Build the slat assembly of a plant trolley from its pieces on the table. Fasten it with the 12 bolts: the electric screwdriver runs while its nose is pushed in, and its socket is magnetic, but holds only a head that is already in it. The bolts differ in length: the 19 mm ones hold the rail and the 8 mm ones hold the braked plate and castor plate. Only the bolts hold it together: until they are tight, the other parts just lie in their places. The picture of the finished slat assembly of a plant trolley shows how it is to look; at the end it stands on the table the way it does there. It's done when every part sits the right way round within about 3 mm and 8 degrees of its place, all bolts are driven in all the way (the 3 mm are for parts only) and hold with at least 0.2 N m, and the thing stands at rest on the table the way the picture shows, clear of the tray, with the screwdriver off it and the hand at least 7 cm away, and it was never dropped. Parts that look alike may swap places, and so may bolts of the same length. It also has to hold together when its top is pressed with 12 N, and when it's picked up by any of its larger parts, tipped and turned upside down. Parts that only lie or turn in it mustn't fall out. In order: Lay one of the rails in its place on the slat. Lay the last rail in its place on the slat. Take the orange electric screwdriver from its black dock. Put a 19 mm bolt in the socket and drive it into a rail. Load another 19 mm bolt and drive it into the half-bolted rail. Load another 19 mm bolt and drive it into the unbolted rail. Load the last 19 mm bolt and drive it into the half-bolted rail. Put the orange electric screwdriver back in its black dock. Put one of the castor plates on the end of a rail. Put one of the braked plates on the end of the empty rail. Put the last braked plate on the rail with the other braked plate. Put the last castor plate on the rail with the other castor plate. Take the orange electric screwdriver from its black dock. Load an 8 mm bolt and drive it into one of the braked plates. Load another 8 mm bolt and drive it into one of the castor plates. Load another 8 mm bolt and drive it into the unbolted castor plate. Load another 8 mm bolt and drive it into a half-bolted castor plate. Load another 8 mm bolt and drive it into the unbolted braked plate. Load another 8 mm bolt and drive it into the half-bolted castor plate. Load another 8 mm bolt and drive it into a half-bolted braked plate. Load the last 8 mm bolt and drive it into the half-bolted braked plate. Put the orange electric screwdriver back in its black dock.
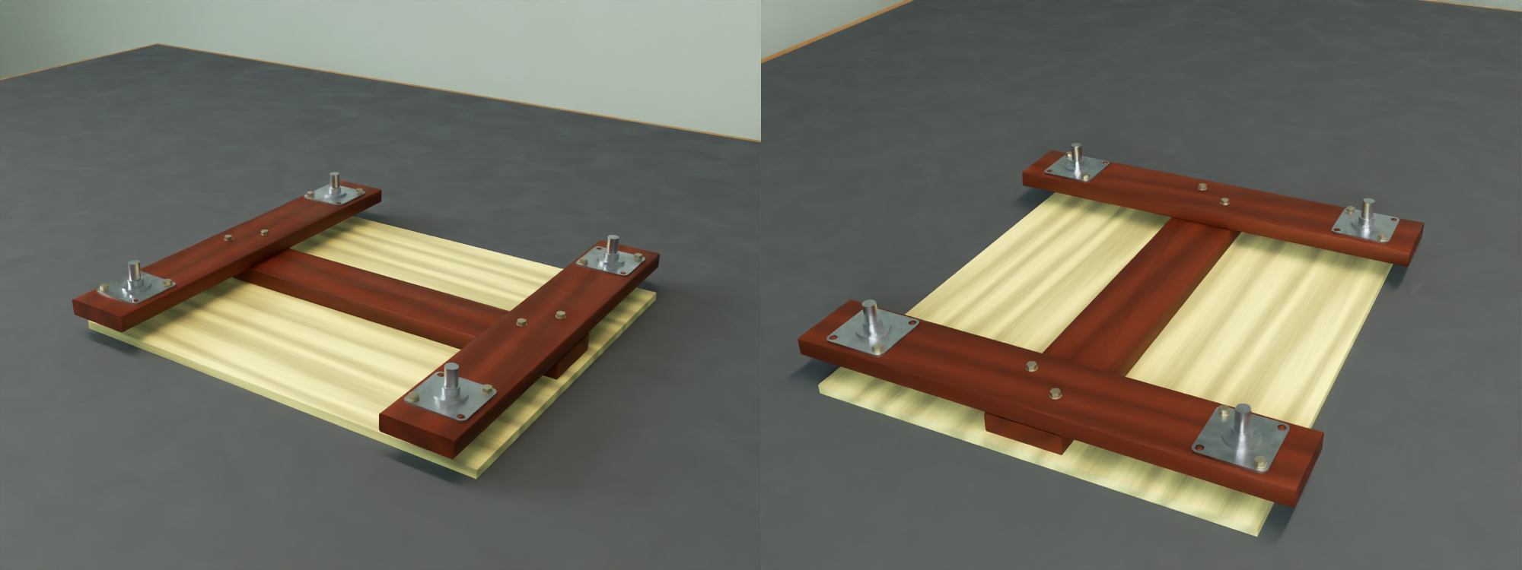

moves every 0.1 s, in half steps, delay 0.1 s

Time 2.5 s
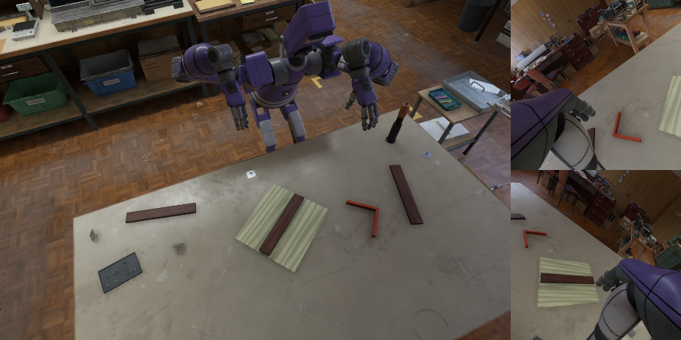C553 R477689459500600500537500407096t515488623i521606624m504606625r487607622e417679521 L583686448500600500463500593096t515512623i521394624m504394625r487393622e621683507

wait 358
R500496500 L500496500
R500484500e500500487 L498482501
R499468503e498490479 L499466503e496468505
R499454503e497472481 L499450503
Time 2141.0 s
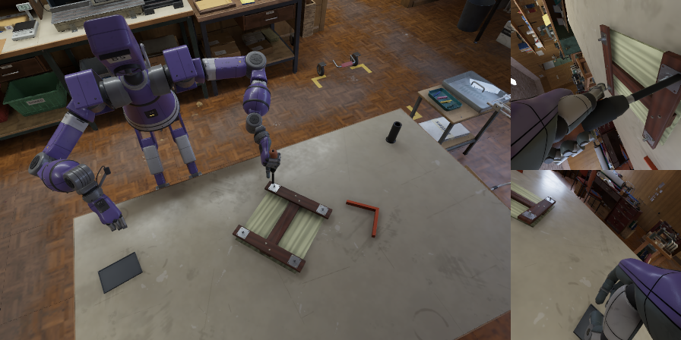C553 R368738375500600499568500426005t517533606i518562607m507544575r490540566e290716425 L520736433587534464541492591000t565404579i521470570m505474563r489475556e492692542

hold
hold
hold
hold
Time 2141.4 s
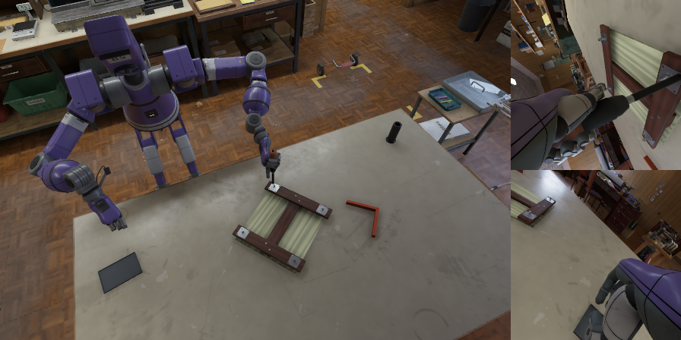C553 R368738375500600499568500426005t517533606i518562607m507544575r490540566e290716425 L519736433587534464541492591000t565404579i521470570m505474563r489475556e492692542

hold
hold
hold
hold
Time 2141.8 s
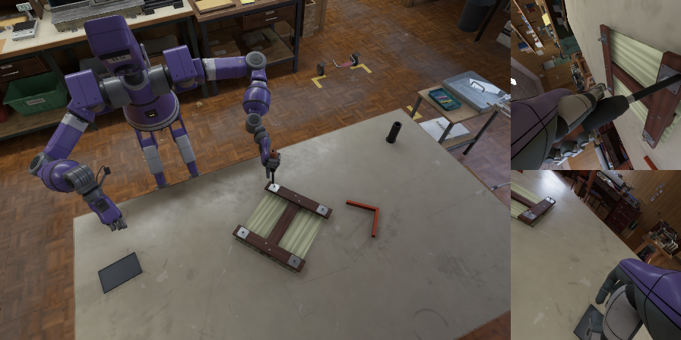C553 R368738375500600499568500426005t517533606i518562607m507544575r490540566e290716425 L519736433587534464541492591000t565404579i521470570m505474563r489475556e492692542

L501508502
hold
hold
L502508499
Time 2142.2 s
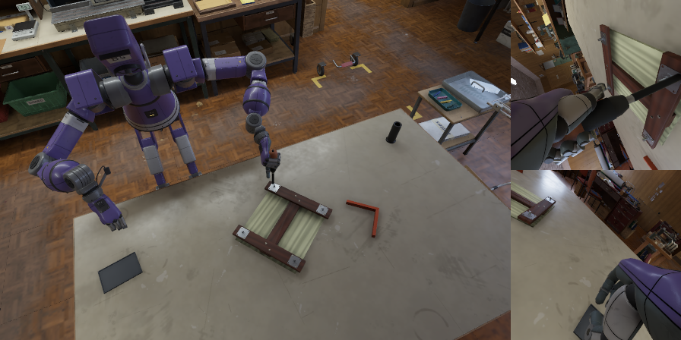C553 R368738375500600499568500426005t517533606i518562607m507544575r490540566e290716425 L520737433587534464541492591000t565404579i521470570m505474563r489475556e492692542

hold
L500508500
hold
L500508500
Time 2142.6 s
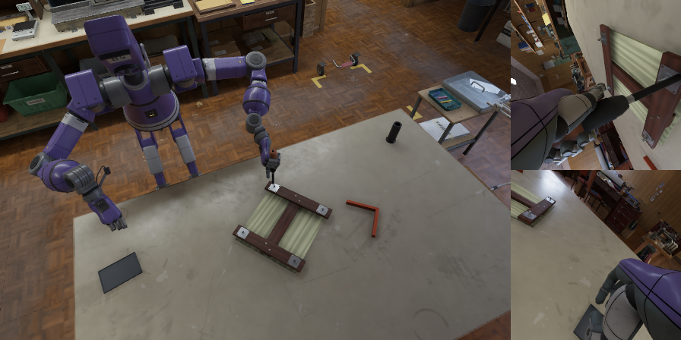C553 R368738375500600499568500426005t517533606i518562607m507544575r490540566e290716425 L520737433587534464541492591000t565404579i521470570m505475562r489475555e492692542

hold
Lr500498496
hold
hold
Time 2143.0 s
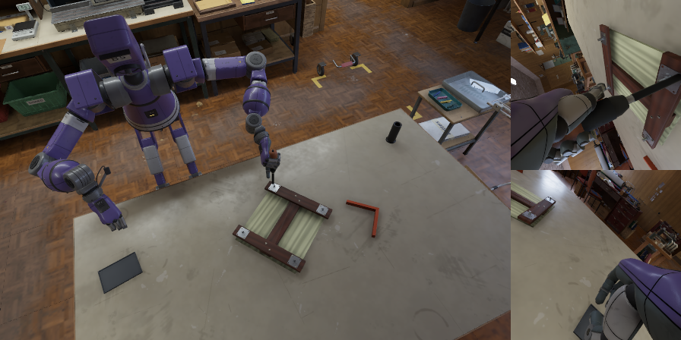C553 R368738375500600499568500426005t517533606i518562607m507544575r490540566e290716425 L519737433587534464541492591000t565404579i521470570m505474563r489475555e492692542

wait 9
L500506500
L500502500
hold
L502502499
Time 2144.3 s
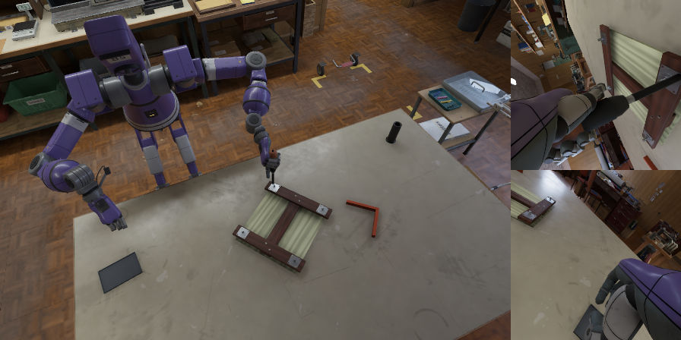C553 R368738375500600499568500426005t517533606i518562607m507544575r490540566e290716425 L519737433587534464541492591000t565404579i521470570m505474563r489475555e492692542

hold
L499502498
hold
hold
hold
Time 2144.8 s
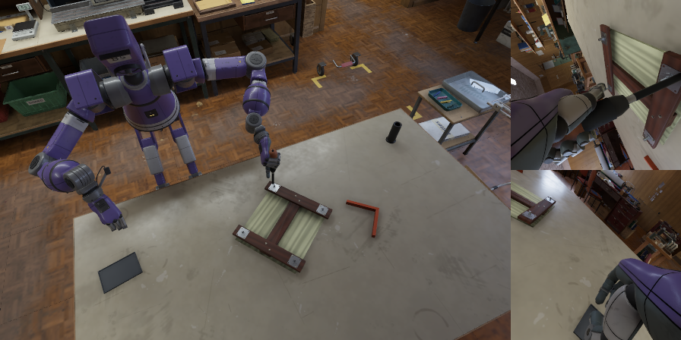C553 R368738375500600499568500426005t517533606i518562607m507544575r490540566e290716425 L519736433587534464541492591000t565404579i521470570m505474563r489475556e492692542

hold
hold
hold
hold
hold
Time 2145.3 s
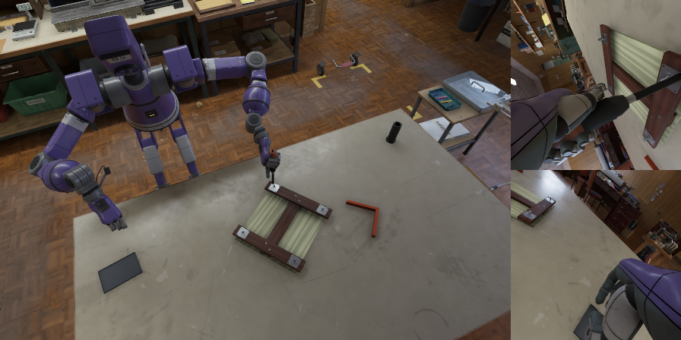C553 R368738375500600499568500426005t517533606i518562607m507544575r490540566e290716425 L519736433587534464541492591000t565404579i521470570m505474563r489475556e492692542

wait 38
L500502500
L500500500
hold
L500498500
hold
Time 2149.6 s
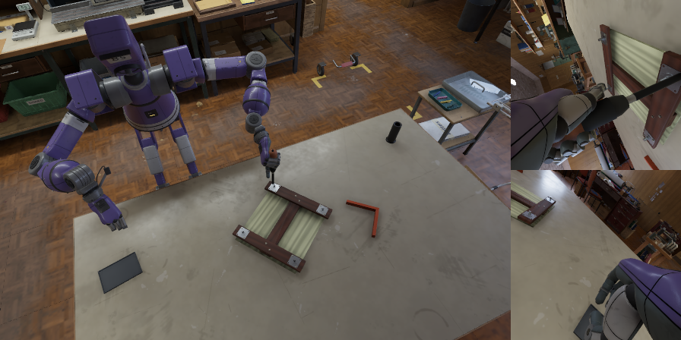C553 R368738375499600499568500426005t517533606i518562607m507544575r490540566e290716425 L519736433587534464541491591000t565404579i521470570m505474563r489475556e492692542

hold
hold
hold
hold
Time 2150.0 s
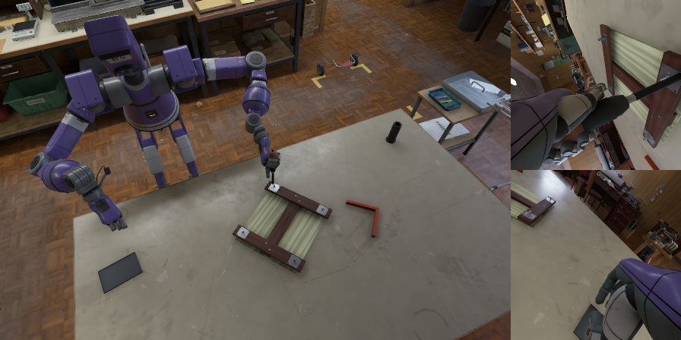C553 R368738375499600499568500426005t517533606i518562607m507544575r490540566e290716425 L519736433587533464541491591000t565404579i521470570m505474563r489475556e492692542

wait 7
L501496502
L502496504
hold
hold
hold
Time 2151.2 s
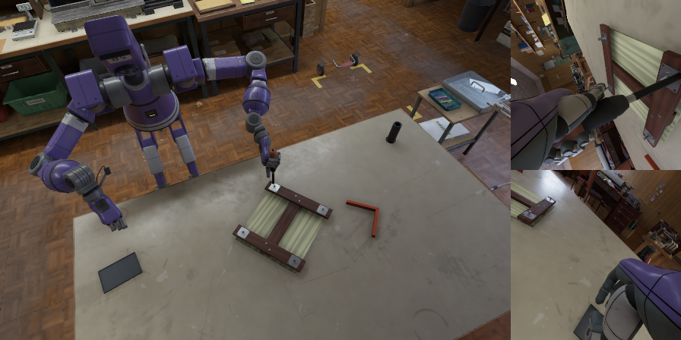C553 R368738375499600499568500426005t517533606i518562607m507544575r490540566e290716425 L520736433587533464541492591000t565404579i521470570m505474563r489475556e492691543

hold
L500496500
hold
hold
L498500501
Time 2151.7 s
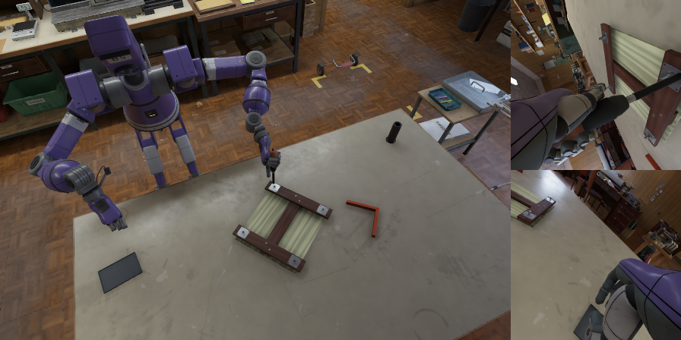C553 R368738375499600499568500426005t517533606i518562607m507544575r490540566e290716425 L520735433587533464541492591000t565404579i521470570m505474563r489475556e492691543

hold
L500498500
L500498500
L498498501
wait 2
L500498500
hold
L500496500
hold
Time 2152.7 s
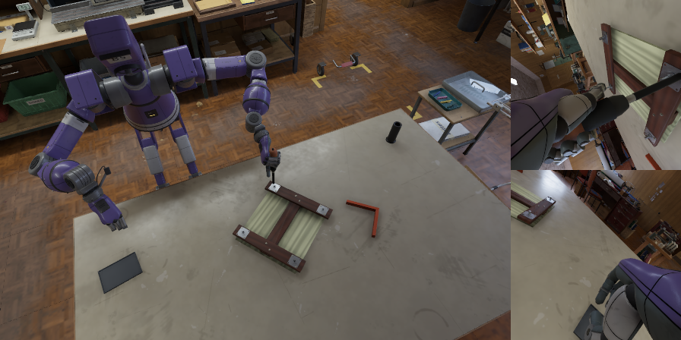C553 R368738375499600499568500426005t517533606i518562607m507544575r490540566e290716425 L520735433587533464541492591000t565404579i521470570m505474563r489475556e491691543

hold
L500498500
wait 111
L498494501
L500486500
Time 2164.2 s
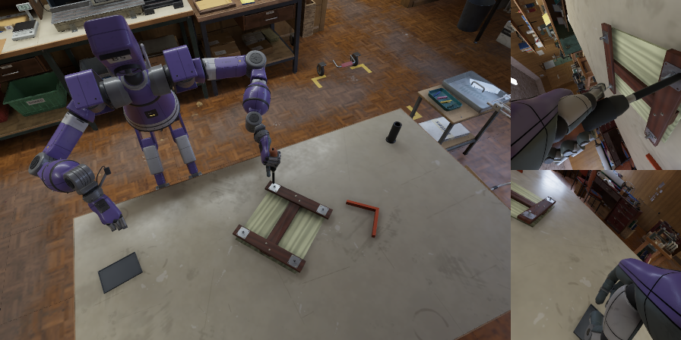C553 R368738375499600499568500426005t517533606i518562607m507544575r490540566e290716425 L520734433587533464541492591000t565404579i521470570m505474563r489475556e491691543

L500470500
L499450498
L490432494501502502500
L476420485501504502500
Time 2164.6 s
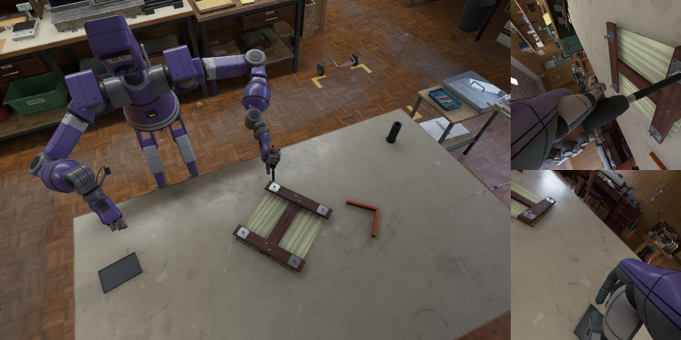C553 R368738375499600499568500426005t517533606i518562607m507544575r490540566e290716425 L520729433587533464541492591000t565404579i521470570m505474563r489475556e491690544

L457424473501508502500
L436446459500510500500
L421464449500514500500
R499500498500502500500 L417480446501514502500
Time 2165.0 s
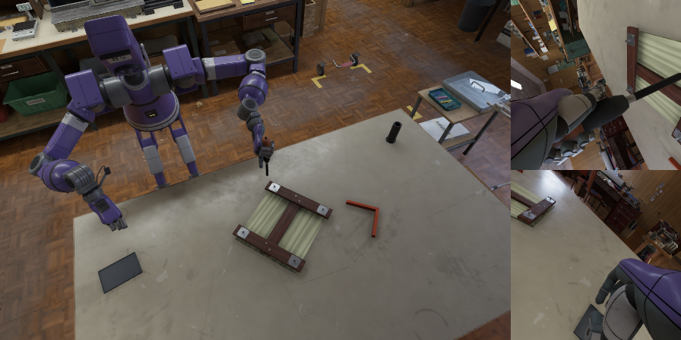C553 R368738375499600499568500426005t517533606i518562607m507544575r490540566e290716425 L511714427585533459546492589000t565404579i521470570m505474563r489475556e492689541

L415482445499514503500
R500500500500500500500 L412482445498514501500e505520432
L414480444500514500500
L412478440500516500500
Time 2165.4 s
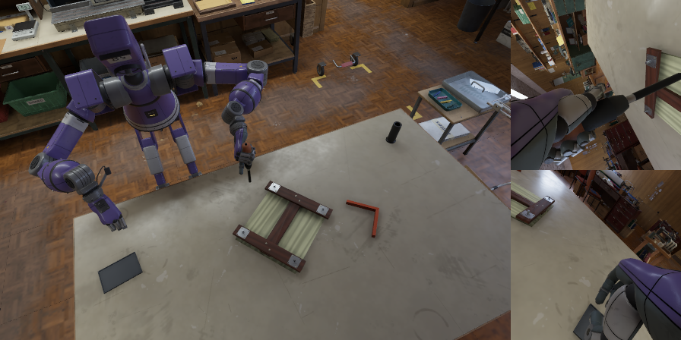C553 R368738375499600499567500426005t517533606i518562607m507544575r490540566e290716425 L493710415580533451555492583000t565404579i521470570m505474563r489475556e493694528

L415478441501516502500
L419478445500514500500
L423482452500514500500
L433486458499512503500e486502439
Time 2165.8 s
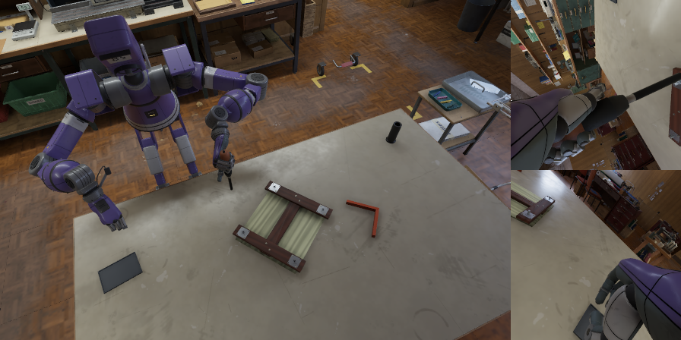C553 R368738375499600499567500426005t517533606i518562607m507544575r490540566e290716425 L474705403574533442563492577000t565404579i521470570m505474563r489475556e492698510

L442488463499510503500
L453490471500508500500
L466492479500506500500
L478494489501504502500
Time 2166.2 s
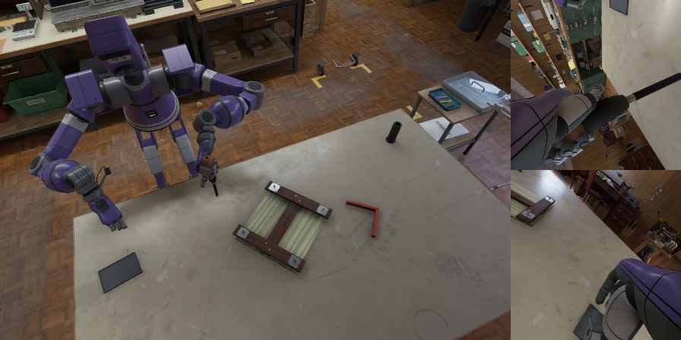C553 R368738375499600499567500426005t517533606i518562607m507544575r490540566e290716425 L461703394570533437569492572000t565404579i521470570m505474563r489475556e489699499

L487496493
hold
hold
hold
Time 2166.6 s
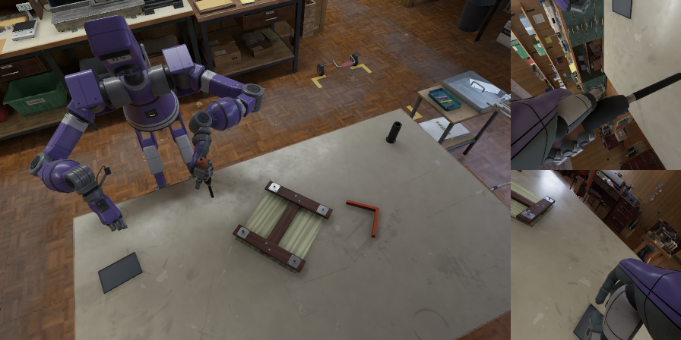C553 R368738375499600499567500426005t517533606i518562607m507544575r490540566e290716425 L458702392569533436570492571000t565404579i521470570m505474563r489475556e488699496

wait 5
B501503501
B502507503
B503511506
B505516508
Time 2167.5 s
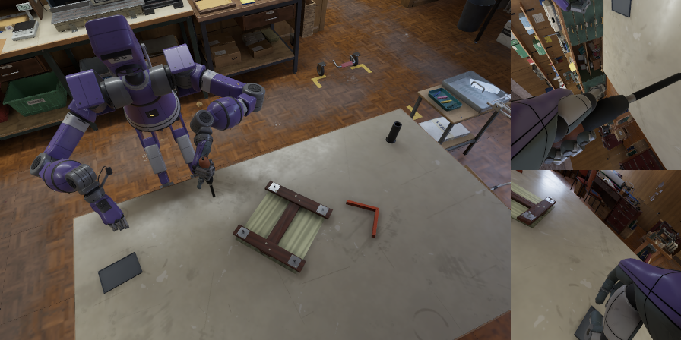C553 R371738375499600499567500426005t517533606i518562607m507544575r490540566e291716425 L461702393569533436570492571000t565404579i521470570m505474563r489475556e489699496

B506520510
B507523511
B508527513
B508530515
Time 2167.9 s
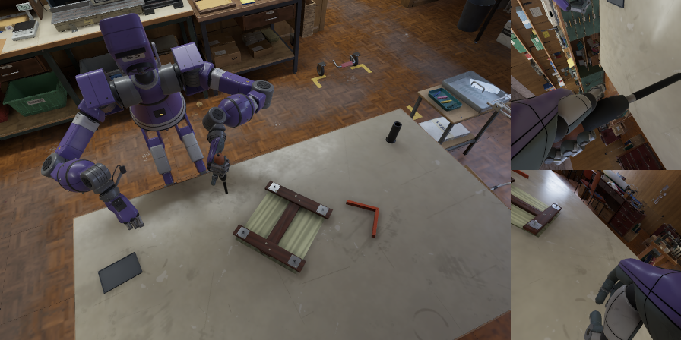C553 R383738376499600499569500428005t517533606i518562607m507544575r490540566e303716424 L472702396571533438568492573000t565404579i521470570m505474563r489475556e498699501

B509533516
B510535517
B510536518
B510537519
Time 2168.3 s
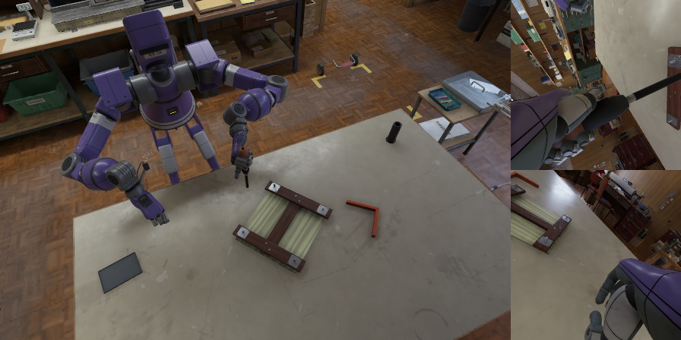C553 R407738379499600499573500432005t517533606i518562607m507544575r490540566e321716423 L495702404574533442564492577000t565404579i521470570m505474563r489475556e513699509

B511538519
B511539519
L500500500 B511539519
B511538519
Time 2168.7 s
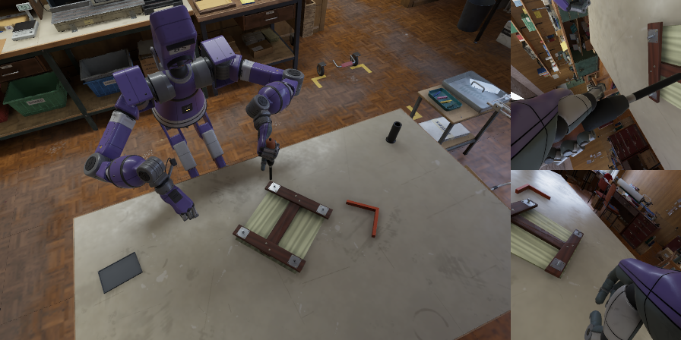C553 R432738384499600499577500436005t517533606i518562607m507544575r490540566e344716423 L518702414577533446559492580000t565404579i521470570m505474563r489475556e531699519

B510537518
B510535517
B509532515
B509529514
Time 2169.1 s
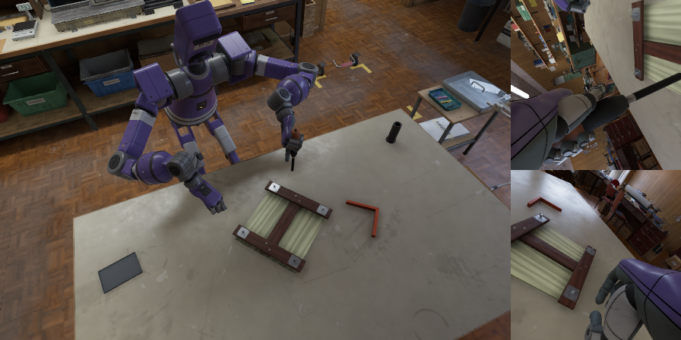C553 R455738390499600499580500440005t517533606i518562607m507544575r490540566e366716424 L540702425580533450555492583000t565404579i521470570m505474563r489475556e547699530

B508527513
B507524512
B505520510
B504516508
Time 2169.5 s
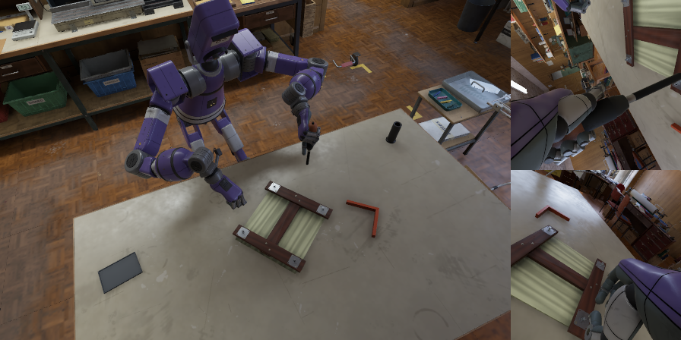C553 R470738394499600499582500443005t517533606i518562607m507544575r490540566e382716425 L554702431582533453552492585000t565404579i521470570m505474563r489475556e559699539

B503511506
B502507504
hold
hold
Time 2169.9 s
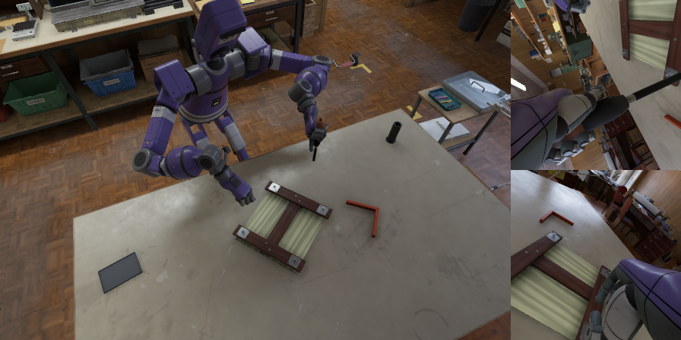C553 R478738396499600499583500445005t517533606i518562607m507544575r490540566e389716426 L561702436582533454551492586000t565404579i521470570m505474563r489475556e564699543

hold
hold
hold
hold
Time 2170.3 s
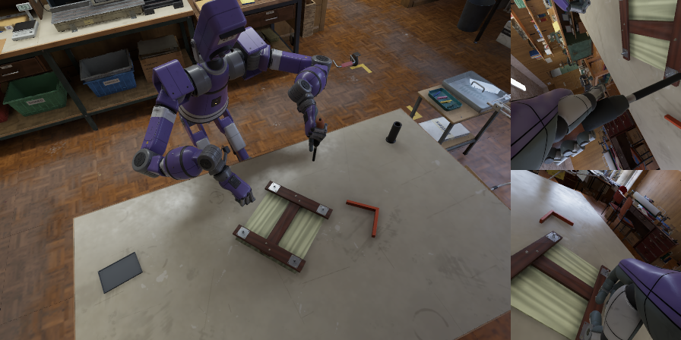C553 R478738396500600499583500445005t517533606i518562607m507544575r490540566e389716426 L561702436582533454551492586000t565404579i521470570m505474563r489475556e564699543

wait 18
L501498502
L508500507500498500500
L519500515500496500500
L535502527501492502500
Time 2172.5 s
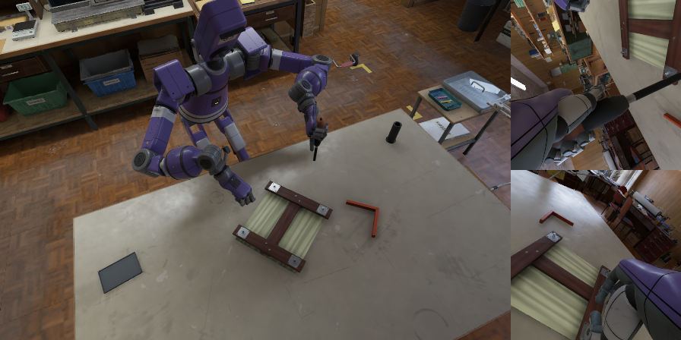C553 R478738396500600499583500445005t517533606i518562607m507544575r490540566e389716426 L561702436583533455550492586000t565404579i521470570m505474563r489475556e564699544

L549502537501488502500
L566502549501484502500
L575502556500480500500
L580502562500480500500
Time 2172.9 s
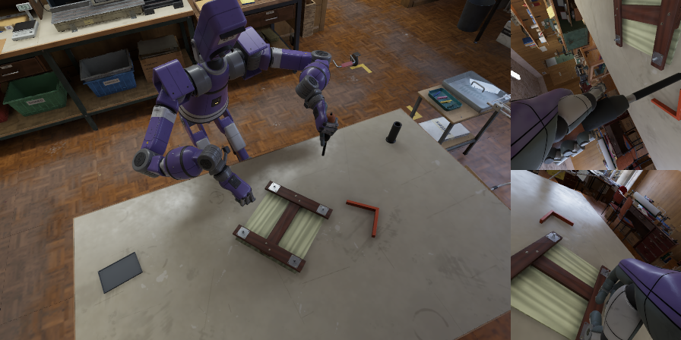C553 R478738396500600499583500445005t517533606i518562607m507544575r490540566e389716426 L574703446587534464541492591000t565404579i521470570m505474563r489475556e564699552

L579502565500480500500
L579504565501478502500
L579506565501478502500e494482553
L580506566501478502500
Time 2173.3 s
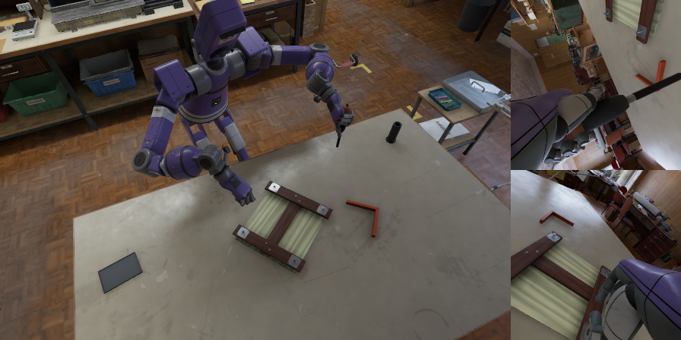C553 R478738396500600499583500445005t517533606i518562607m507544575r490540566e389716426 L591704460591534477527492596000t565404579i521470570m505474563r489475556e564697564

L578504567500480500500
L577506565500480500500
L582506565500480500500
L583508563501480502500
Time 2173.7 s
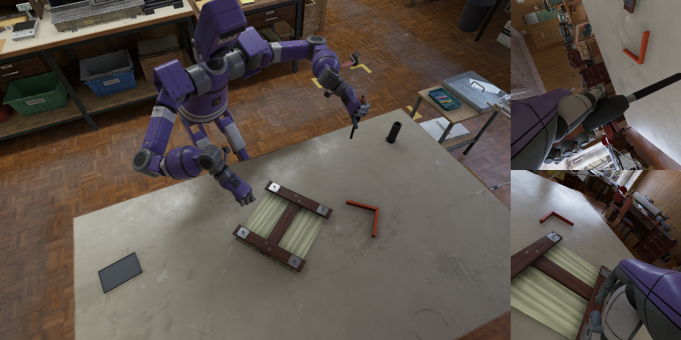C553 R478738396500600499583500445005t517533606i518562607m507544575r490540566e389716426 L609705475594533491512492599000t565404579i521470570m505474563r489475556e562694575

L583508563503480501500
L583508563502478499500
L580508562500480500500
L580504562500480500500
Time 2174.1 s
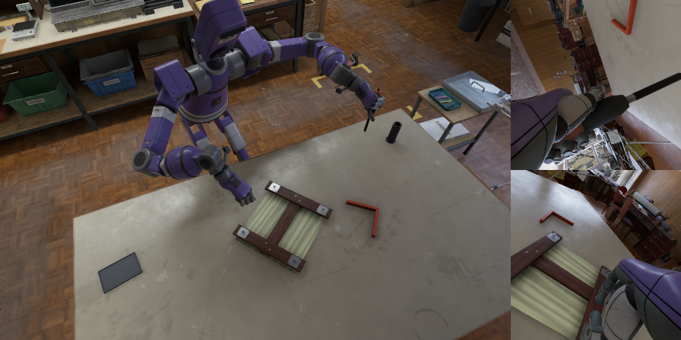C553 R478738396500600499583500445005t517533606i518562607m507544575r490540566e389716426 L625707487594533504499491600000t565404579i521470570m505474563r489475556e560692580

L580500562500480500500
L579502560500480500500
L575504557500480500500
L578504558500480500500e505498488
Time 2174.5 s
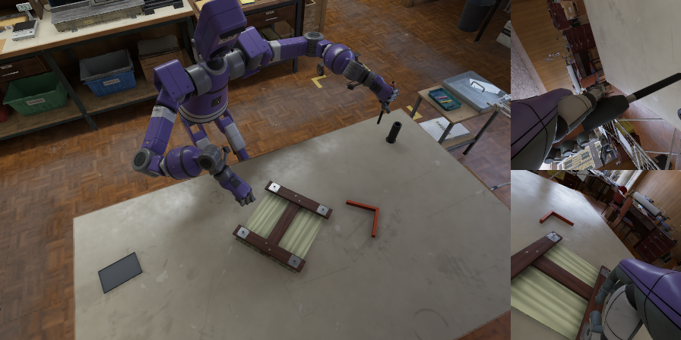C553 R478738396500600499583500445005t517533606i518562607m507544575r490540566e389716426 L644708502592533520482491598000t565404579i521470570m505474563r489475556e560692581

L574504554498482501500
L565502550498484501500
L553504540501486502500
L542508532500488500500
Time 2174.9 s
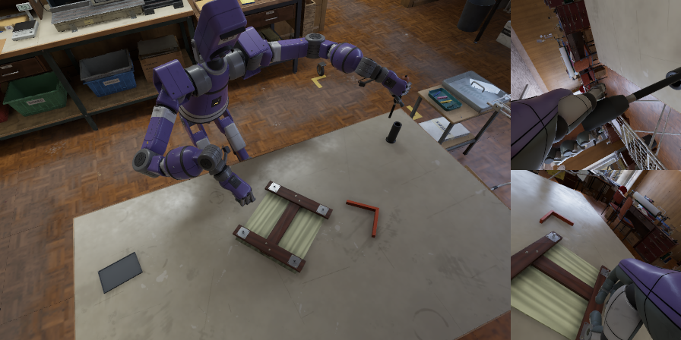C553 R478738396500600499583500445005t517533606i518562607m507544575r490540566e389716426 L659710514589533532469492595000t565404579i521470570m505474563r489475556e561692578

L528510524500492500500
L515512512
L505510504
hold
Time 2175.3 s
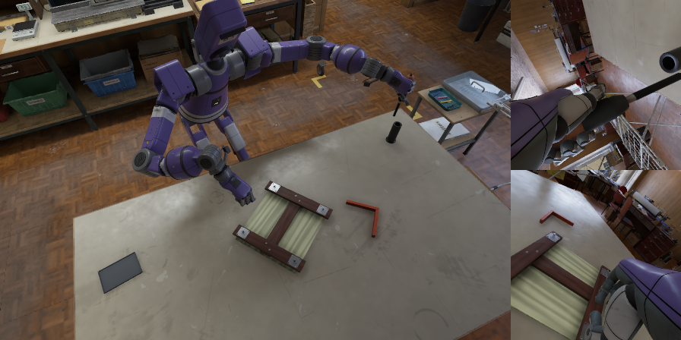C553 R478738396500600499583500445005t517533606i518562607m507544575r490540566e389716426 L665712518587533536465491593000t565404579i521470570m505474563r489475556e562694575

hold
hold
hold
hold
hold
hold
L500498500498500501500
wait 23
L500500496
L504500486
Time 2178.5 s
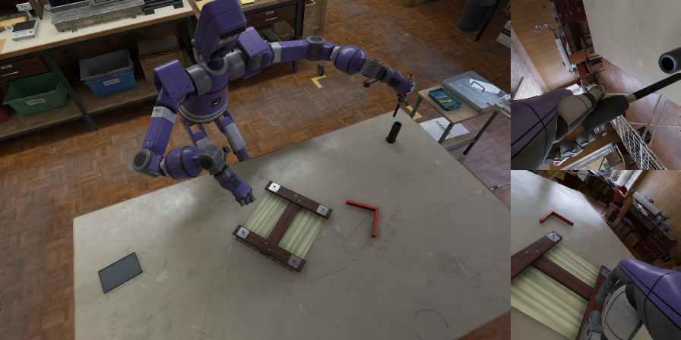C553 R478738396500600499583500445005t517533606i518562607m507544575r490540566e389716426 L665712518587533536465492593000t565404579i521470570m505474563r489475556e562694575

L508502473
L511504460
L512514462
L510528472
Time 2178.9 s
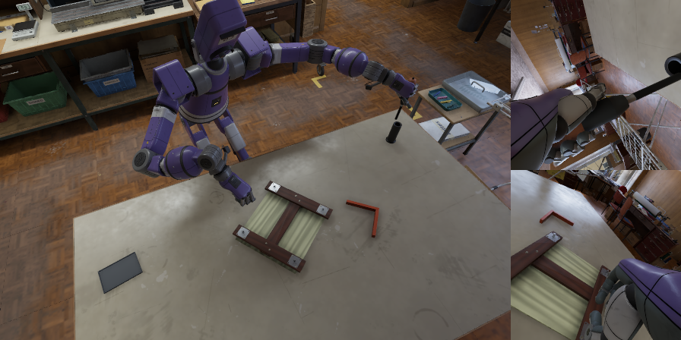C553 R478738396499600499583500445005t517533606i518562607m507544575r490540566e389716426 L667713513587533536465492593000t565404579i521470570m505474563r489475556e563695569

L506546486
L500558496
L496562502
L496562502
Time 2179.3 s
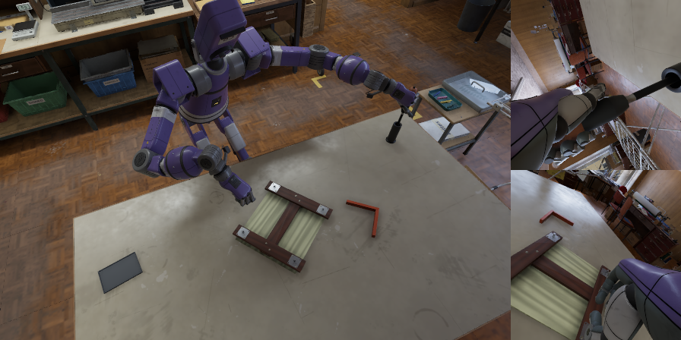C553 R478738396499600499583500445005t517533606i518562607m507544575r490540566e389716426 L668722509587533536465492593000t565404579i521470570m505474563r489475556e563699565

L497558499
L499552498
L499540498e498510492
L500526500
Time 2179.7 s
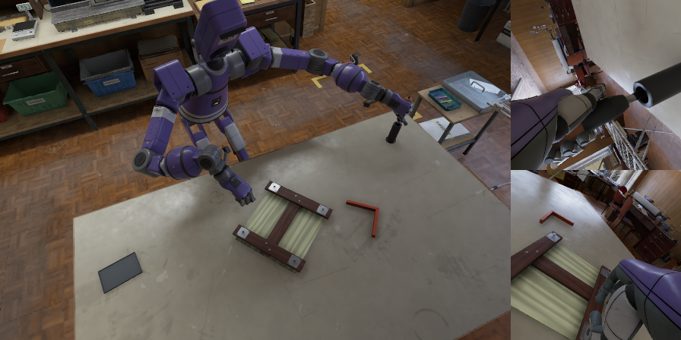C553 R478738396500600499583500445005t517533606i518562607m507544575r490540566e389716426 L668735509587533536465492593000t565404579i521470570m505474563r489475556e563705563

L500512500
hold
hold
hold
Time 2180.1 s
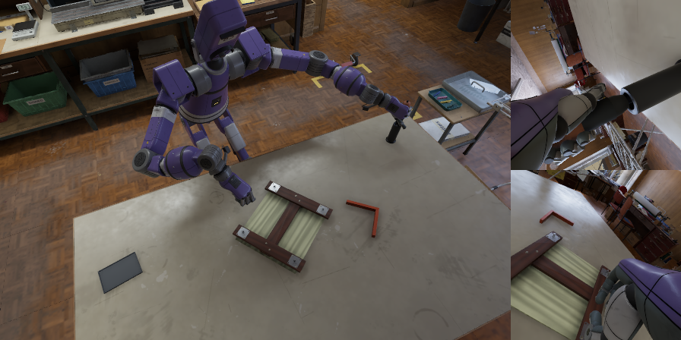C553 R478738396500600499583500445005t517533606i518562607m507544575r490540566e389716426 L668739509587533536465492593000t565404579i521470570m505474563r489475556e562705562

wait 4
L500500500
L500502500
L497504499
L497504499
L500504500
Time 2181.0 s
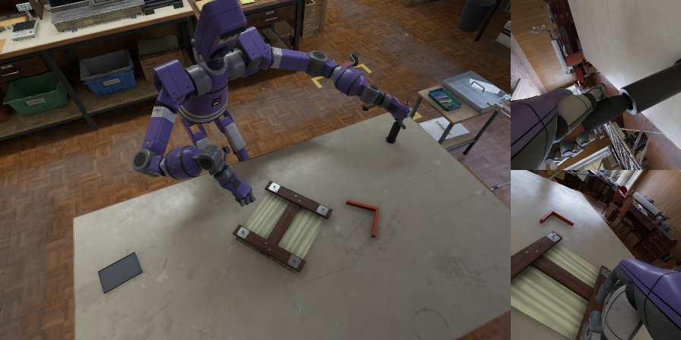C553 R478738396500600499583500445005t517533606i518562607m507544575r490540566e389716426 L668740509587533536465492593000t565404579i521470570m505474563r489475556e562706562

L500506500
L500508500
L500508500
L500506500
